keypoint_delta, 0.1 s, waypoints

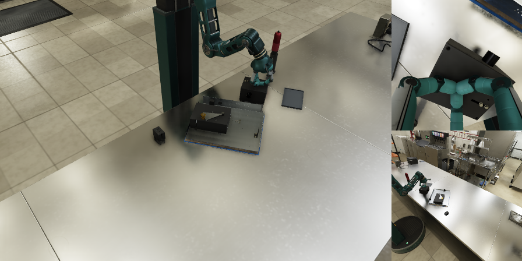R 297 861 1205, 0 100 0, -95 0 32, 0, tips 0 -8 136, 6 4 135, -7 4 135. Base. Camera 932, 0 69 72, 100 0 0

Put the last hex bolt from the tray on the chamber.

R499502500502501500502501500t500501499i497499499m505498496 B500500500
